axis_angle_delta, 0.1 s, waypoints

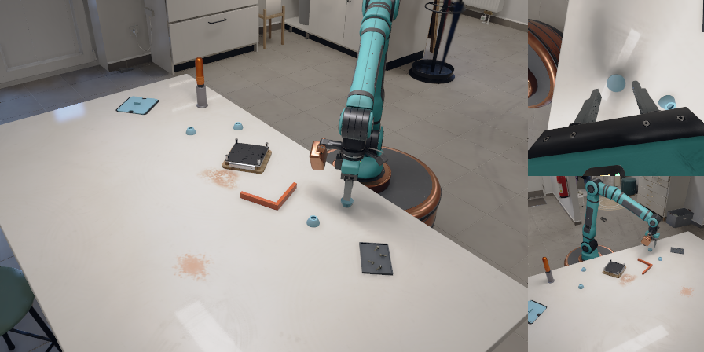R 387 540 817, 0 0 -100, 50 87 0, 56. Base. Camera 948 1628 1691, -22 -79 -57, -96 27 0

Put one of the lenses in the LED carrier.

position: 0.0 0.0 -1.9
base: 0.0 -0.1 0.0
